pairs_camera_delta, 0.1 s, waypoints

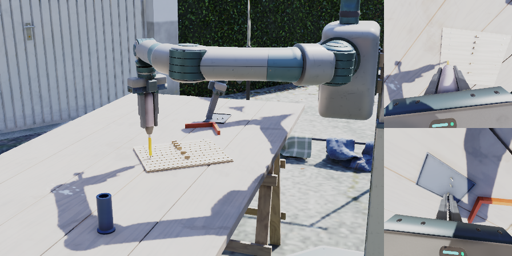R 78 -55 2225, -29 92 25, 9 28 -95, 5. L -150 -16 1707, 2 96 29, 86 -17 49, 35. Base. Camera 618, -2 -96 -29

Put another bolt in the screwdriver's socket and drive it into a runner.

R: position x=-1 y=+2 z=+1 rotation rx=+0.0 ry=+0.1 rz=+0.0 grip=+2 | L: position x=-1 y=+3 z=+2 rotation rx=+0.1 ry=+0.0 rz=+0.1 grip=-35 | base forward=+0 left=+0 turn_left=+0.0
